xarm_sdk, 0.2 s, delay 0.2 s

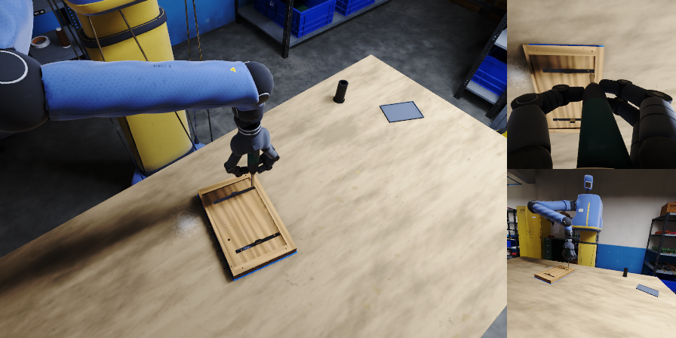R 636 21 134, 2 3 -100, 26 96 4, 18, tips 0 -21 157, 15 20 159, -15 20 158. Base. Camera 1115 -348 954, -47 37 -80, 61 79 1
arm.set_servo_cartesian([636.3, 20.8, 134.3, 177.9, 0.5, 164.8])
arm.set_gripper_position(100)
arm.move_thumb(0.0, -20.6, 156.7)
arm.move_index(15.2, 19.9, 159.2)
arm.move_middle(-15.2, 20.0, 158.4)
base.move(0.0, 0.0, 0.0)

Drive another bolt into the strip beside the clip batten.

arm.set_servo_cartesian([632.9, 21.8, 127.3, 177.9, 0.5, 164.8])
arm.set_gripper_position(20)
arm.move_thumb(0.0, -6.7, 148.7)
arm.move_index(15.2, 9.9, 154.4)
arm.move_middle(-15.2, 8.2, 152.6)
base.move(0.1, 0.0, 0.0)
